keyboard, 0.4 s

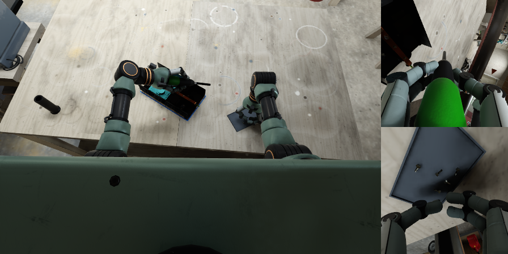R 267 790 337, 1 97 -24, 88 -12 -45, 5, tips 0 -11 129, 12 10 131, -12 10 130. L -24 643 449, 79 55 27, 46 -83 31, 20, tips 0 19 144, 12 -17 146, -12 -19 146. Base. Camera 830, 0 93 36, 100 0 0

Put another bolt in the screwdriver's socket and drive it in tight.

R> d1 L> d2 x15 B 0 -2 0.0
